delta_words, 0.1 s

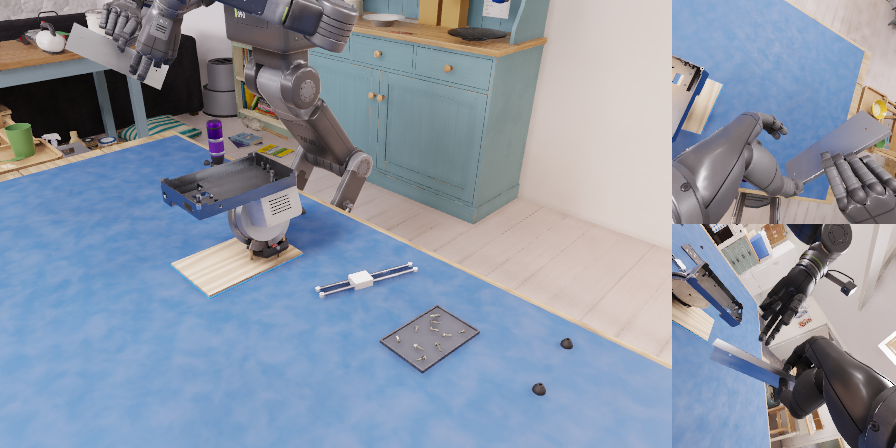R -481 260 1235, -28 80 -54, 41 -41 -81, 0, tips 17 41 106, 19 53 107, 7 45 63, -10 43 56, -22 41 51. L -406 249 1188, -45 51 73, 22 -73 65, 75, tips 15 -2 125, 24 -91 125, 7 -92 125, -10 -40 66, -21 -39 59. Base. Camera 621, 0 49 87, 100 0 0

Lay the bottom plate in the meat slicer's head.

R up 1 near 1 tipaway 0t502512493i503488491m500500500r499500500l501499501 L left 11 down 10 away 17 tipaway 0 close 1t500500500i500500500m500500500r500500500l500500500 B500500500
